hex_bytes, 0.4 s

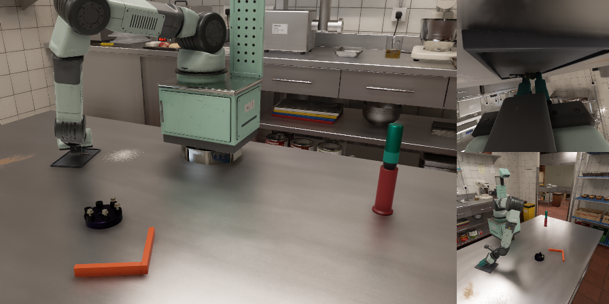R -484 459 1217, -25 57 78, -95 0 -31, 14. Camera 480, 0 36 93, 100 0 0

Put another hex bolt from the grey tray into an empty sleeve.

7987FB7B07E38377E0FEF
